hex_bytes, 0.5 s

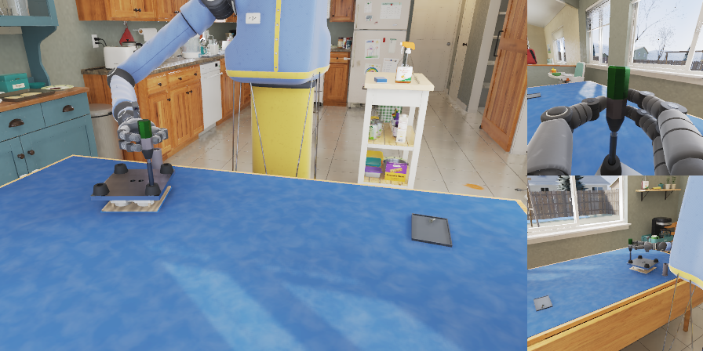R -329 304 1005, 47 0 -88, -88 0 -47, 25, tips 0 -23 175, 15 25 178, -15 25 178. Base. Camera 522, 0 38 93, 100 0 0

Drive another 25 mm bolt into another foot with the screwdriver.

7B5802805800800800EE4800800800800800800800800800800800800
